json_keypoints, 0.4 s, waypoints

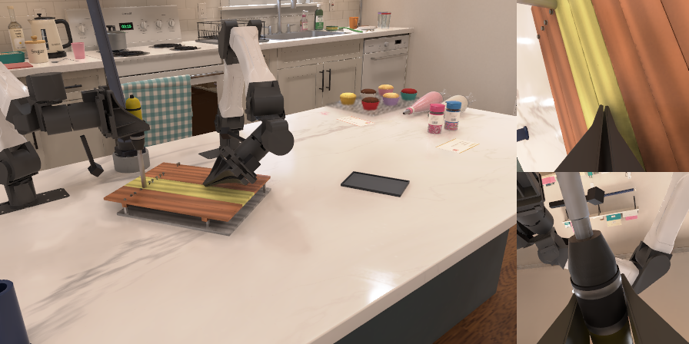R 255 -55 946, 17 99 2, -99 17 0, 32. L 353 45 814, -20 -76 -62, 16 60 -79, 2. Camera 1176 -420 1209, -75 55 -37, 60 80 -3
{"right": {"points": [234.8, -173.6, 943.6, 280.4, -59.7, 946.4, 229.6, -51.0, 946.6]}, "left": {"points": [376.6, 136.1, 887.9, 354.6, 51.1, 805.3, 351.2, 38.2, 822.4]}}

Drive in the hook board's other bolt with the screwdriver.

{"right": {"points": [234.6, -174.0, 946.2, 274.9, -59.1, 949.1, 234.0, -52.3, 949.2]}, "left": {"points": [376.6, 136.0, 888.0, 354.6, 51.2, 805.4, 351.1, 38.3, 822.4]}}
